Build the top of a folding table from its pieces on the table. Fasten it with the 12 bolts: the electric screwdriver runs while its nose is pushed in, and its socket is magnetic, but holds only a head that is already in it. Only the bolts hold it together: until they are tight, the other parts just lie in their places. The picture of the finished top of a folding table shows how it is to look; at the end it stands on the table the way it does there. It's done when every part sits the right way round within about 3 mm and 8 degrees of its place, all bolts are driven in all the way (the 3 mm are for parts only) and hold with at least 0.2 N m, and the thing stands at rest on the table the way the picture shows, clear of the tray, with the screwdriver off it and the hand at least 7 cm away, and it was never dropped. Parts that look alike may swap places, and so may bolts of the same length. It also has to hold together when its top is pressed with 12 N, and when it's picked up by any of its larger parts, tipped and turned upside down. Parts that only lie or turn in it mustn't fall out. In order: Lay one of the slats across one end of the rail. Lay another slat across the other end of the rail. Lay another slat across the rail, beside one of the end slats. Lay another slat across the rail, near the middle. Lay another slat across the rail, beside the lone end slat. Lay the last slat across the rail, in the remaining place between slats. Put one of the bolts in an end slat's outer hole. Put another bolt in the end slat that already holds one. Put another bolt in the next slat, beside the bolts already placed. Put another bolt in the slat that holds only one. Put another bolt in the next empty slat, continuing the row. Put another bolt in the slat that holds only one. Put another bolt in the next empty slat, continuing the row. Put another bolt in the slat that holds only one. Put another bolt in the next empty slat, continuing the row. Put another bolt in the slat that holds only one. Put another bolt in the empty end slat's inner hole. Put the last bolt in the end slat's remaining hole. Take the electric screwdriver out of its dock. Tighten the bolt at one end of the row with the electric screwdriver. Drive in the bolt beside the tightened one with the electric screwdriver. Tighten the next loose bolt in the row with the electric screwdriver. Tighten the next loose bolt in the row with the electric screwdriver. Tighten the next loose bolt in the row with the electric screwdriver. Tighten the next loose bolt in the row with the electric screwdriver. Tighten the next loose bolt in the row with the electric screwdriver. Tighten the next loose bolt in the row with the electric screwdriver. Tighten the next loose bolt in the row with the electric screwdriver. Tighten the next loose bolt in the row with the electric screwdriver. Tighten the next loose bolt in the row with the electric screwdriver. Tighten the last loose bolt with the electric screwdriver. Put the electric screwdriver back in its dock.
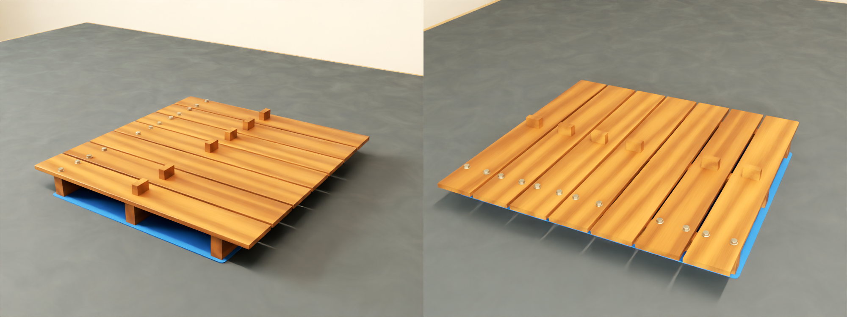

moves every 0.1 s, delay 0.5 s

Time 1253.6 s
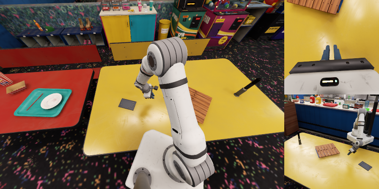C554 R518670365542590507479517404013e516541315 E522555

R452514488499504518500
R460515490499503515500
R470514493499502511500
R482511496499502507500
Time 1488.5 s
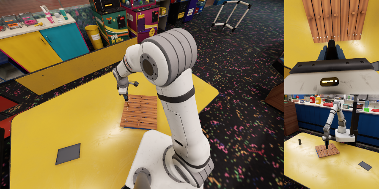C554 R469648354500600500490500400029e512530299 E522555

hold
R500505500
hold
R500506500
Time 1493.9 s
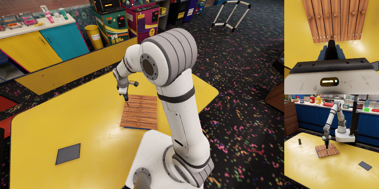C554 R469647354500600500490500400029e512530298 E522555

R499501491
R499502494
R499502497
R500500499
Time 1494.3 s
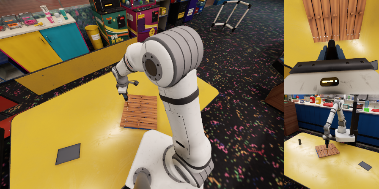C555 R469644352500600500490500400029e513528295 E522555

hold
hold
hold
hold
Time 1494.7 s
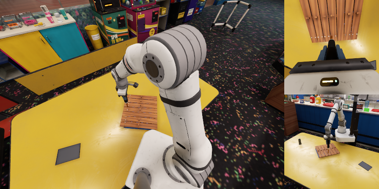C555 R469645349500600500490500400029e513528294 E522555

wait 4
R500502500
R500506500
R500508500500501500500
R500510500
hold
hold
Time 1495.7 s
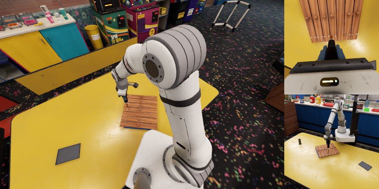C555 R469645349500600500490500400029e513528295 E522555

R500506500
hold
hold
hold
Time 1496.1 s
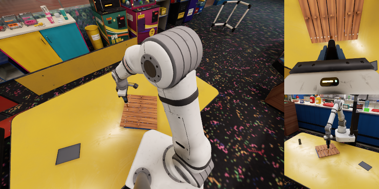C554 R469647349500600500489500401029e512529296 E522555

R500505500
hold
hold
hold
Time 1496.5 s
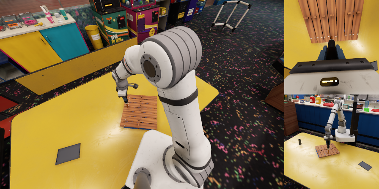C554 R469647349500600500489500401029e512529296 E522555

R500505500
hold
hold
R500505500
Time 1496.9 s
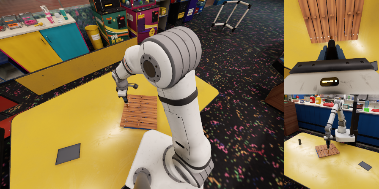C554 R469647349500600500489500401029e512529296 E522555

hold
R500505500
hold
R500505500
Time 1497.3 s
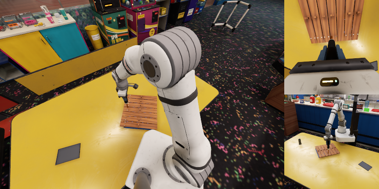C554 R469647349500600500489500401029e512529296 E522555

hold
R500505500
hold
R500505500
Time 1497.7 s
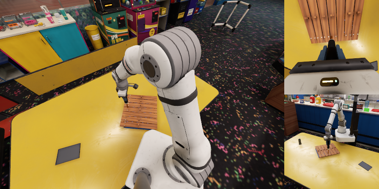C554 R469648349500600500489500401029e512529296 E522555

hold
R500505500
hold
R500505500
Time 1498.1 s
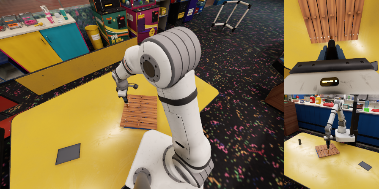C554 R469648349500600500489500401029e512529296 E522555

hold
R500506500
R500505500
hold
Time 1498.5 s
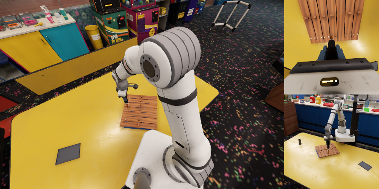C554 R469648349500600500489500401029e512529296 E522555

hold
R500505500
hold
R500505500
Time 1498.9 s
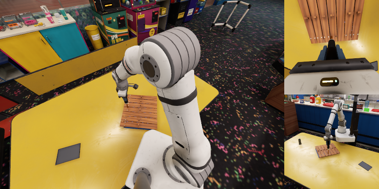C554 R469648349500600500489500401029e512529296 E522555

hold
R500505500
hold
R500505500
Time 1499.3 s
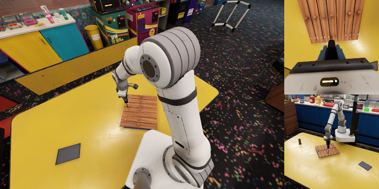C554 R469648349500600500489500401029e512529296 E522555

hold
R500505500
hold
R500506500
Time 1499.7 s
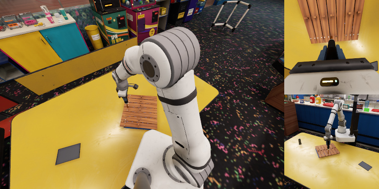C554 R469648349500600500489500401029e512529296 E522555

hold
hold
hold
hold
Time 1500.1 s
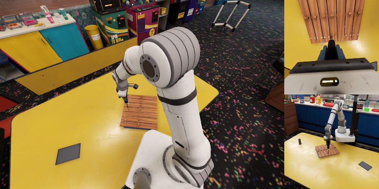C554 R469648349500600500490500401029e512529296 E522555

hold
hold
hold
hold
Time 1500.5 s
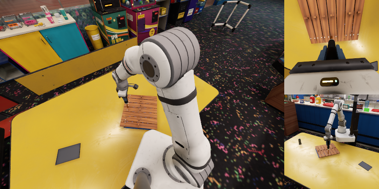C554 R469648349500600500489500401029e511529296 E522555

hold
hold
hold
hold
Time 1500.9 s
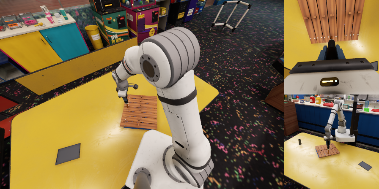C554 R469648349500600500489500401029e511529296 E522555

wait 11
R500505500
R500503500
R500500500
R500495500
R500492499
R500490497
R500489493
R500493488
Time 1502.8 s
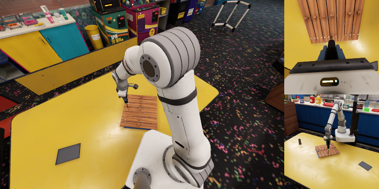C554 R469648349500600500489500401029e512529296 E522555

R499497487
R499501487
R499502491
R499502495
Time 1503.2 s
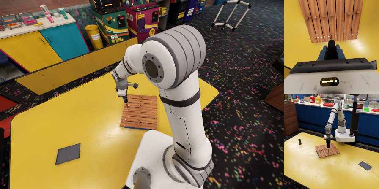C554 R469644348500600500489500401029e513527294 E522555

hold
R500500500
hold
hold
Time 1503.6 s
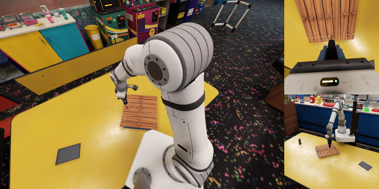C555 R468645343500600500489500401029e514526291 E522555

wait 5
R500502499
R499506499500499500500
R499508500
R500510500
hold
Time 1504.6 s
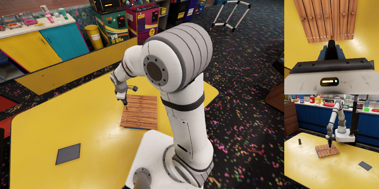C555 R468645343500600500489500401029e513526291 E522555

hold
R500504500
hold
R500505500
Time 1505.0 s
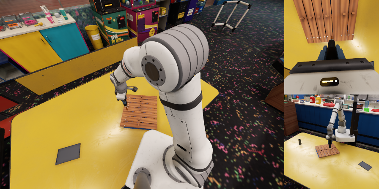C554 R468647343501600500490500400029e512527292 E522555

hold
hold
hold
R500505500
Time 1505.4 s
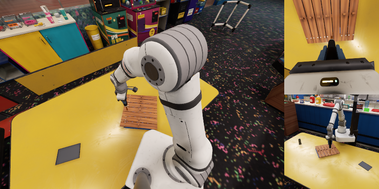C554 R468647343500600500490500400029e512527292 E522555

hold
hold
R500505500
hold
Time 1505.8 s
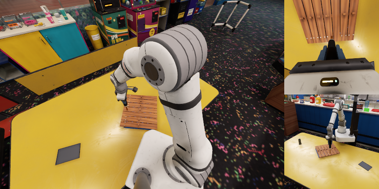C554 R468647343500600500490500400029e512527292 E522555

hold
R500505500
hold
hold
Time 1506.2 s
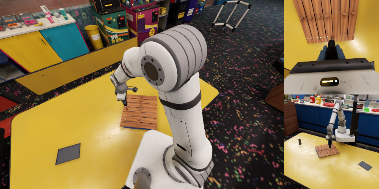C554 R468647343500600500490500400029e512527292 E522555

R500505500
hold
R500505500
hold
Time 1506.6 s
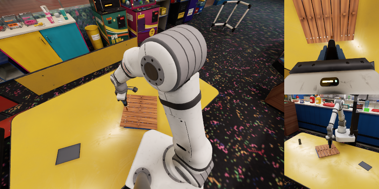C554 R468648343500600500490500400029e512527292 E522555

R500505500
hold
hold
R500505500
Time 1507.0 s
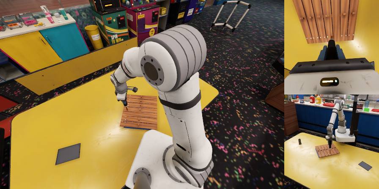C554 R468648343500600500490500400029e512527293 E522555

hold
R500505500
hold
R500505500
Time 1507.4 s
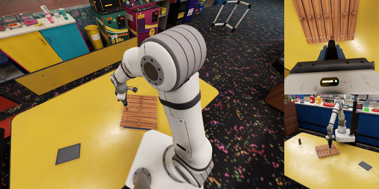C554 R468648343500600500490500400029e512527293 E522555

hold
R500505500
hold
R500505500
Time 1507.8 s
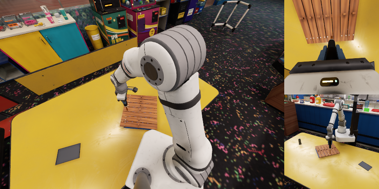C554 R468648343500600500490500400029e512527293 E522555

hold
R500505500
hold
R500505500
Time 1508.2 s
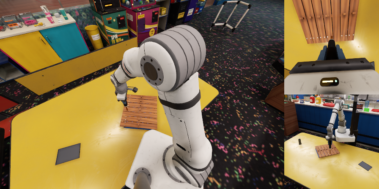C554 R468648343500600500490500400029e512527293 E522555

hold
R500505500
hold
hold
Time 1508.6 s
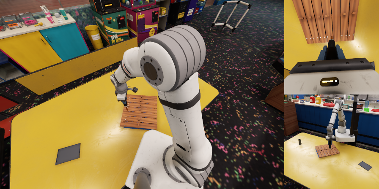C554 R468648343500600500490500400029e512527293 E522555

R500505500
hold
hold
hold
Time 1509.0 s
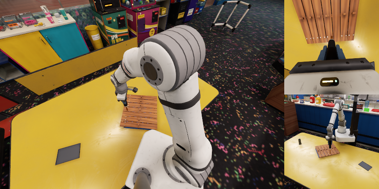C554 R468648343500600500490500400029e512527293 E522555

hold
hold
hold
hold
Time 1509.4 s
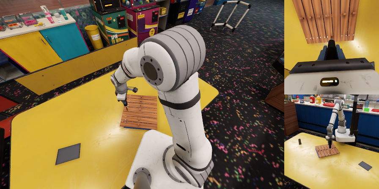C554 R468648343500600500490500400029e512527293 E522555

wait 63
R500503500
R500500500
R500495500
R500492499
R500490496
R500489492
R499492488
R498496485
R498498482
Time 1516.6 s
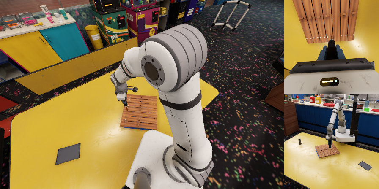C555 R468647343500600500490500400029e513527292 E522555

R499498480
R500499480
R499500481
R499501484
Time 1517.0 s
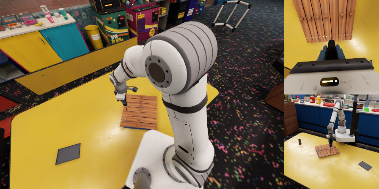C555 R468644339500600500490500400029e514524288 E522555

R499502488
R500503493
R500502497
hold
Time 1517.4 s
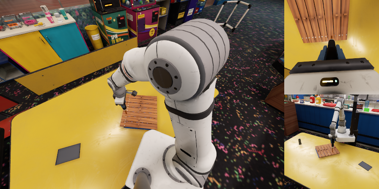C555 R468644331500600500490500400029e515522284 E522555

hold
hold
hold
hold
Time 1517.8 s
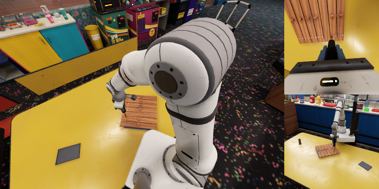C555 R467645327500600500490500400029e515522282 E522555

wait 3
R500500500
R500503500
R500507501
R500509500
R500509500
R500506500
hold
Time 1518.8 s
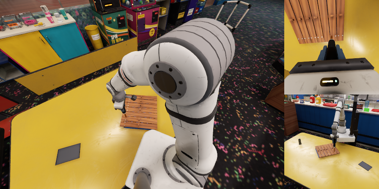C555 R467645327500600500490500400029e514522283 E522555

hold
hold
hold
R500505500
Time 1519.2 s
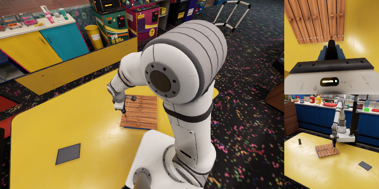C554 R467647327500600500490500400029e513523284 E522555

hold
hold
hold
hold
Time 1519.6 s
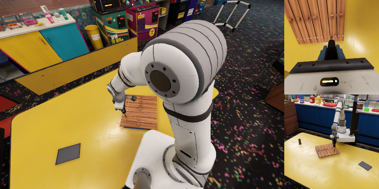C554 R467647327500600500490500400029e513523284 E522555

hold
hold
hold
R500505500
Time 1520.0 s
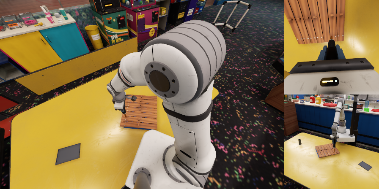C554 R467647327500600500490500400029e513523284 E522555

hold
hold
hold
hold
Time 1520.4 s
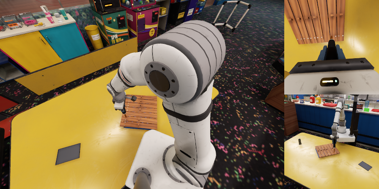C554 R467647327500600500490500400029e513523284 E522555

hold
R501505500
hold
hold
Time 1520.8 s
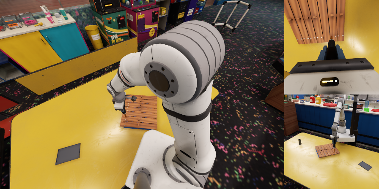C554 R467648327500600500490500400029e513523284 E522555

hold
hold
R500505500
hold
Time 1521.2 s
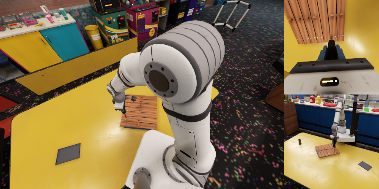C554 R467648327500600500490500400029e513523284 E522555

hold
hold
hold
hold
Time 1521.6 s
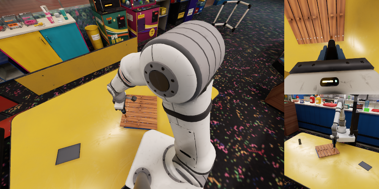C554 R467648327500600500490500400029e513523284 E522555

R500505500
hold
hold
hold
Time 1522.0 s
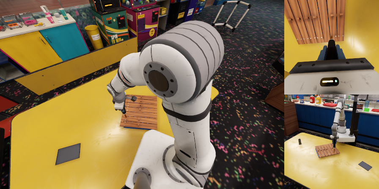C554 R467648327500600500490500400029e513523284 E522555

R501505500
hold
hold
R500505500
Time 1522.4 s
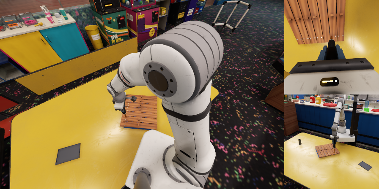C554 R467648327500600500490500400029e513524284 E522555

hold
hold
hold
hold
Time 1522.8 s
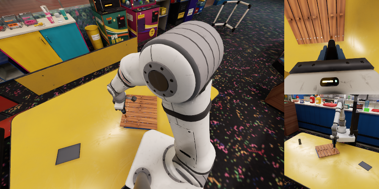C554 R467648327500600500490500400029e513523284 E522555

hold
hold
hold
hold
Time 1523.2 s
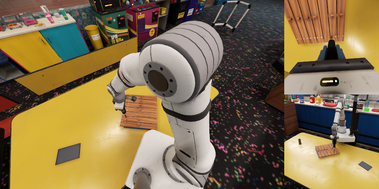C554 R467648327500600500490500400029e513524284 E522555

hold
hold
hold
hold
